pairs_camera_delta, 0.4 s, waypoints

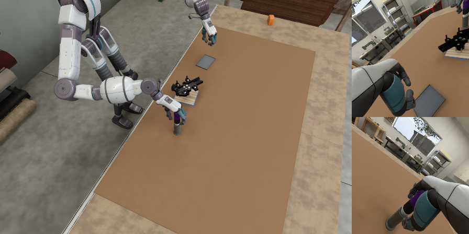R 3 13 1409, 17 74 65, 83 25 -49, 60, tips 21 18 153, 33 98 154, 9 98 154. L 229 -524 1751, 0 59 81, -66 -61 45, 3, tips 24 -42 134, 27 -75 136, 9 -54 93. Base. Camera 2033, 0 -59 -80

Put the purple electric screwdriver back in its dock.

R: position x=+0 y=-47 z=-64 rotation rx=+0.8 ry=+0.0 rz=+0.0 grip=+1 thumb thumb_x=+0 thumb_y=+0 thumb_z=+0 index index_x=+0 index_y=+1 index_z=+1 middle middle_x=+0 middle_y=+0 middle_z=+0 | L: position x=-1 y=+0 z=+0 grip=-1 thumb thumb_x=+0 thumb_y=+0 thumb_z=+0 middle middle_x=+0 middle_y=+0 middle_z=-1 | base forward=+0 left=+0 turn_left=+0.0
